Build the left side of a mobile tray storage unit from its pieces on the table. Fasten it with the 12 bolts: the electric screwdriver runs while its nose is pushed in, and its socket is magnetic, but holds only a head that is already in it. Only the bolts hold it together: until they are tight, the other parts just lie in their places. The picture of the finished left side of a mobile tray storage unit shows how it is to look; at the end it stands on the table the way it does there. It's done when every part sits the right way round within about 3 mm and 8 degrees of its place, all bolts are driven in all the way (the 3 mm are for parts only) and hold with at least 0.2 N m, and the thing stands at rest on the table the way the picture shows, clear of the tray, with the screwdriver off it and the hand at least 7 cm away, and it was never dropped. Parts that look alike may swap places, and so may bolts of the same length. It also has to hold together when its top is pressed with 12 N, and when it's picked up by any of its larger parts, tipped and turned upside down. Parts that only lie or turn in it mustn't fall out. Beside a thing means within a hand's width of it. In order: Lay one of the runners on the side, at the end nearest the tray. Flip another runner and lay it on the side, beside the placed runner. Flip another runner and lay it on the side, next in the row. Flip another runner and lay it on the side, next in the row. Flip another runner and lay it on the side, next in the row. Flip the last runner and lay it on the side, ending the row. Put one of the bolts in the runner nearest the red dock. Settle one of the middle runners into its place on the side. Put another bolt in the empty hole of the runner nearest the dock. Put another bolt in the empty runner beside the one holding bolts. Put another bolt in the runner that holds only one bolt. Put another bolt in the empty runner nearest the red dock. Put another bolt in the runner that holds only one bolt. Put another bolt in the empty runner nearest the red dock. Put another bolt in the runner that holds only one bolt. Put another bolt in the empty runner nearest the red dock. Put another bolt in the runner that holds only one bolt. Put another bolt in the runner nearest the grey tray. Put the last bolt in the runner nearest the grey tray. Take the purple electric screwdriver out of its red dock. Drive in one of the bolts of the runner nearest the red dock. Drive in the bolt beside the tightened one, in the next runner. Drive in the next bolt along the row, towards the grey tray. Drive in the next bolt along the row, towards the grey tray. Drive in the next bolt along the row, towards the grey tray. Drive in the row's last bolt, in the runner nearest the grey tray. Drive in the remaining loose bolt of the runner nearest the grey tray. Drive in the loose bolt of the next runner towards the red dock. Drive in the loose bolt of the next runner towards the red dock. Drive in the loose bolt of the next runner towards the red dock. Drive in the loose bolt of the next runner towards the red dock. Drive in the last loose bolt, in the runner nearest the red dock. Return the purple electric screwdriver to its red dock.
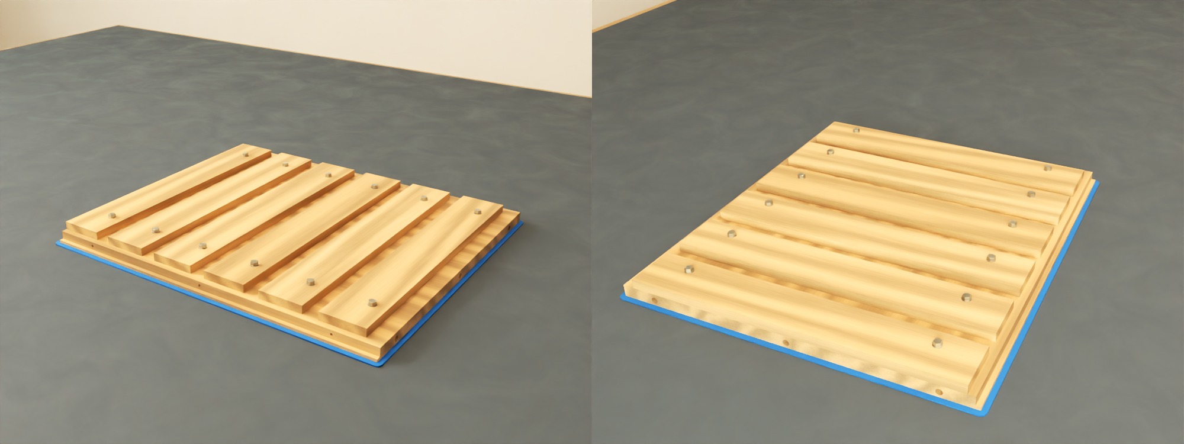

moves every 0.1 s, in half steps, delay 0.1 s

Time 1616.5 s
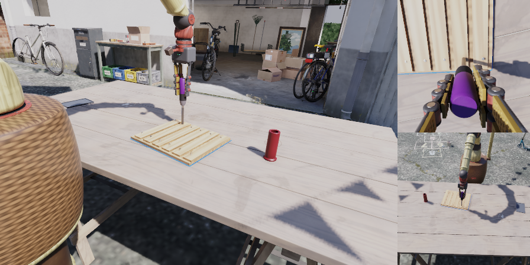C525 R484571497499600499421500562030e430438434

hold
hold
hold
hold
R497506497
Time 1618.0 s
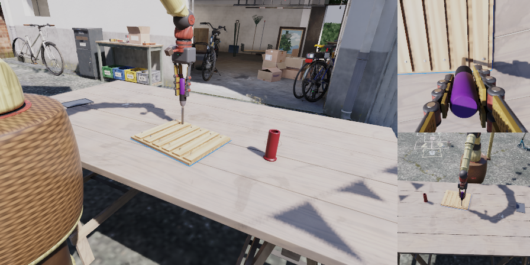C525 R484572497499600499421500562030e430438434

hold
hold
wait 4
R497502497
R499488498
R496476501
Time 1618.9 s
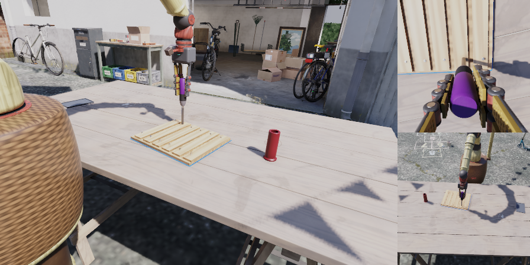C525 R484571497499600499421500562030e430438434

R488468507
R476462515
R458476524
R448492532
R462502529
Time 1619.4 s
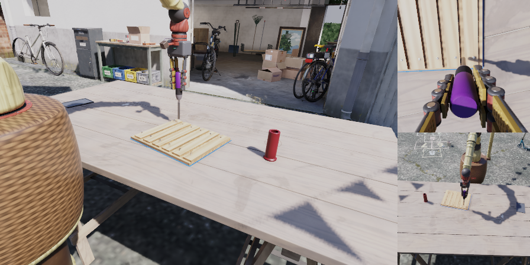C525 R478566501499600499421500562030e426435433

R480504516
R494502505
hold
R499494496
R497494497
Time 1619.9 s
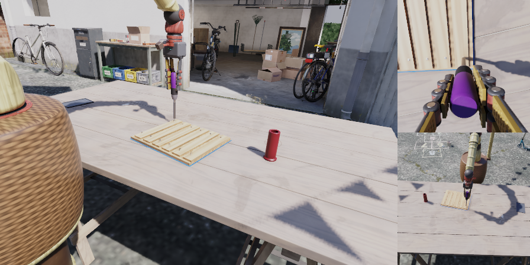C525 R474567505499600499421500562030e424436436

hold
hold
hold
hold
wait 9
R499500498
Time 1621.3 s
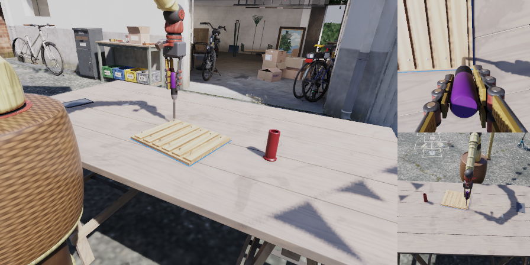C525 R474567505499600499421500562030e424436436

R499508498
R499514498
R499516498
R499516498
R500510497
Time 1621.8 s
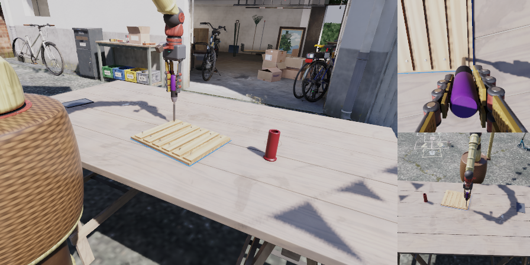C525 R473570505499600499421500562030e425437437

hold
hold
hold
hold
hold
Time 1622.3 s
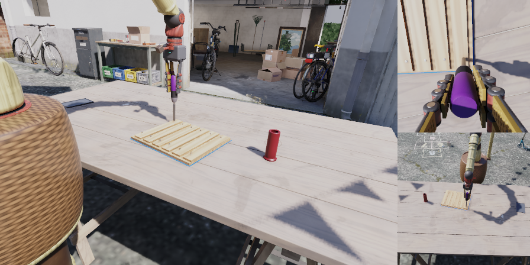C525 R474571505499600499421500562030e425438437

hold
hold
hold
hold
hold
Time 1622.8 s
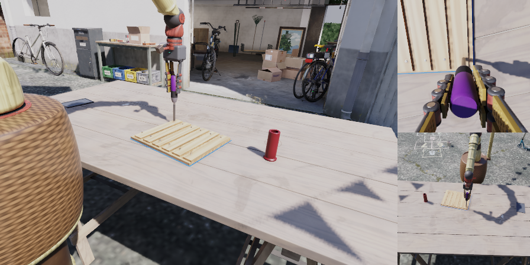C525 R474571505499600499421500562030e425438437

hold
hold
hold
hold
hold
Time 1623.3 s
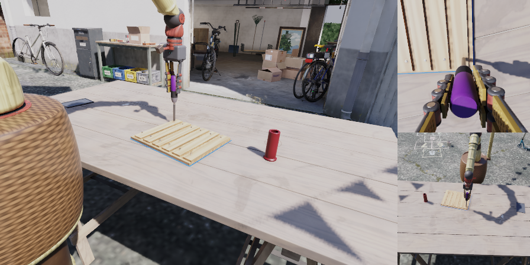C525 R474571505499600499421500562030e425438437

hold
hold
hold
hold
hold
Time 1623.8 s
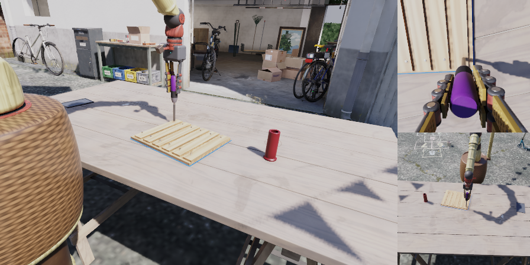C525 R474571505499600499421500562030e425438437

R500506497
hold
hold
hold
hold
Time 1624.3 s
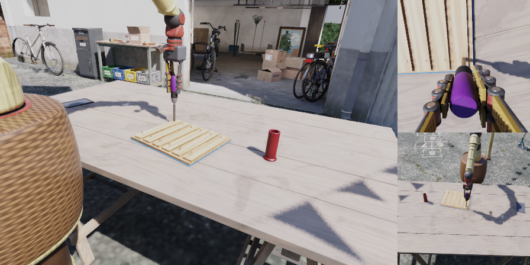C525 R474571505498600499421500562030e426438438

hold
hold
hold
hold
R497506497
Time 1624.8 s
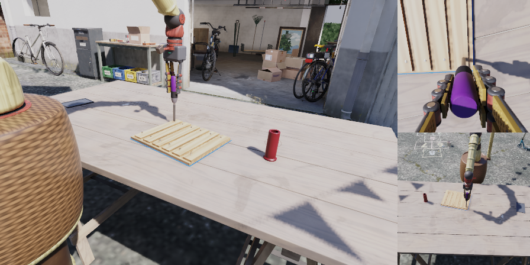C525 R474571505498600499421500562030e426438438

hold
hold
R500504497
hold
hold
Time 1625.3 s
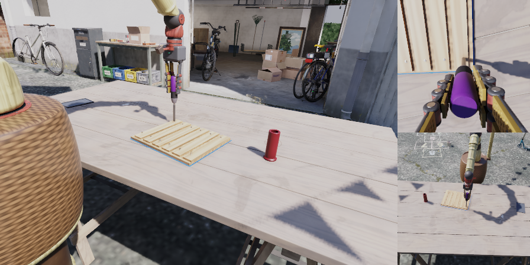C525 R473571505499600499421500562030e425438438

hold
hold
R497506497
hold
hold
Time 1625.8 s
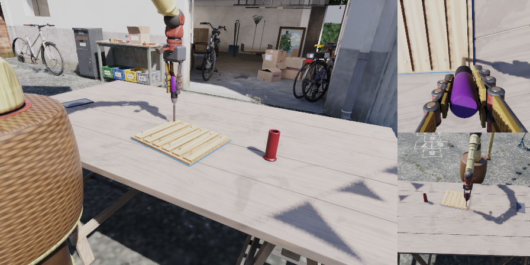C525 R473571505499600499421500562030e425438438

R500504497
hold
R500506497
hold
hold
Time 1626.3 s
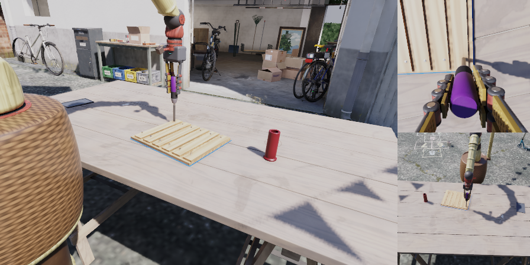C525 R474572505499600499421500562030e426439438

hold
hold
hold
R497504497502500499500
hold
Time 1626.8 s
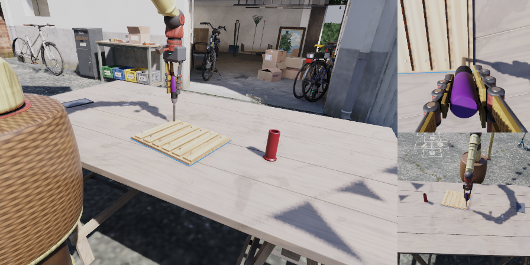C525 R474572505499600499421500561030e426439438

R500506497
R500506497
hold
hold
hold
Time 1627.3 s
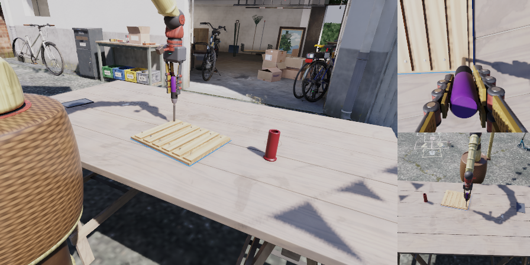C525 R474572505499600499421500561030e426439438

hold
hold
hold
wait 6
R497500497
R499488498
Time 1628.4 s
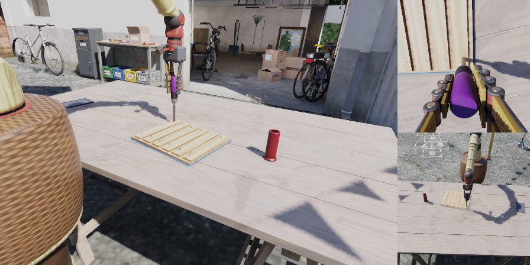C525 R474572505499600499421500561030e426439438

R496474495
R491466486
R483458473
R465472451
R452484436
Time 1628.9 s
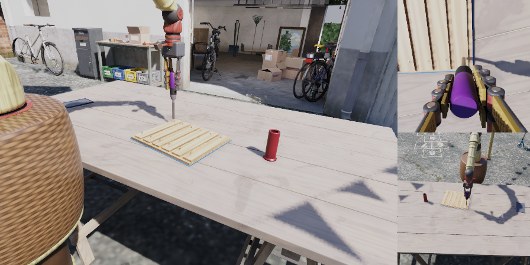C525 R472566503499600500421500561030e423433434

R447488432
R448486434
R448488434
R451490434
R454492437
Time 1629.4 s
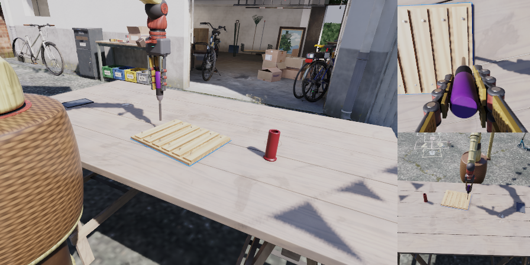C525 R459564486500600500421500561030e414423422

R458496442
R466502453
R475506463
R481512474
R486512480
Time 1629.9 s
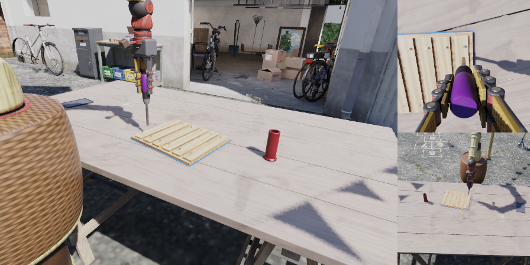C525 R449564472499600500421500561030e408418414

R493504488
hold
hold
hold
hold
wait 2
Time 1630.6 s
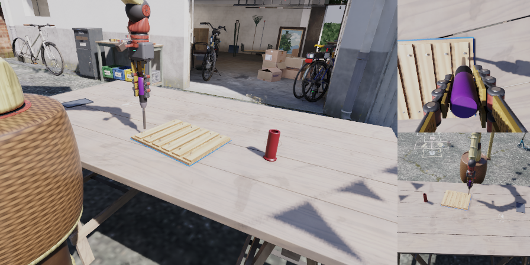C525 R447566470499600499421500561030e408418414

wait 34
R491500492
R482506484
R485510484
R492512491
R499514498
R500518500
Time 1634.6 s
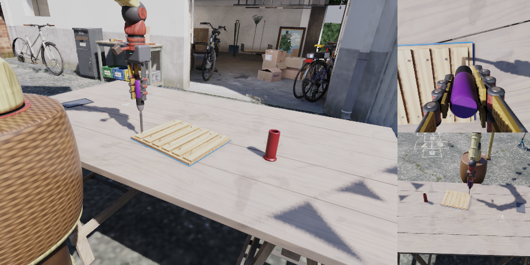C525 R444569468499600499421500561030e407418414

R500518497
R500510497
R499506496
R499504496
hold
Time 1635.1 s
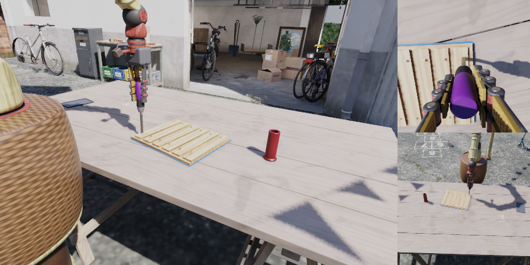C525 R445571468499600499421500561030e408419415

hold
hold
hold
hold
hold
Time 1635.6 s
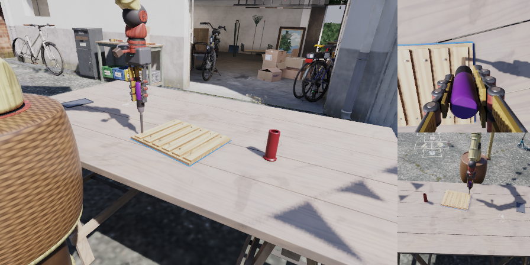C525 R445571468499600499421500561030e408419415

hold
hold
hold
hold
hold
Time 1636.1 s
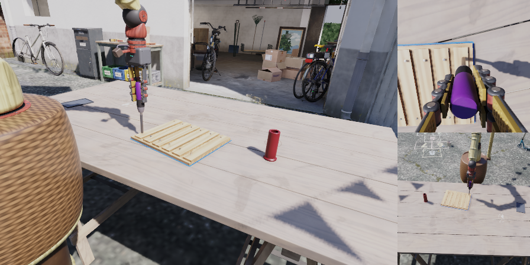C525 R445571468499600499421500561030e408419415

R497504497
hold
hold
R499504496
hold
